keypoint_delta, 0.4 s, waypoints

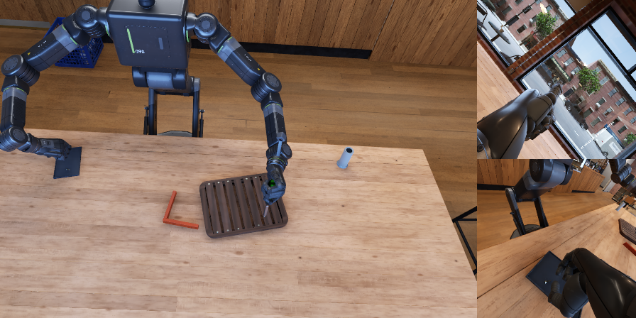R -665 1085 820, -16 97 16, 91 8 41, 3, tips 18 33 106, 18 60 108, 6 43 74, -10 40 66, -21 39 59. L 104 850 521, -79 -11 -61, -62 14 77, 0, tips 65 -95 79, 22 -33 65, 5 -30 63, -11 -27 57, -27 -39 72. Base. Camera 1881, 4 79 61, 100 -6 0

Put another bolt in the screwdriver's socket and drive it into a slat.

R500500500496499498504500502t500500500i500499500m500500500r500500499l500500500 L517531492512506483515506485t499499500i500497496m500496494r500497497l500500498 B500500500
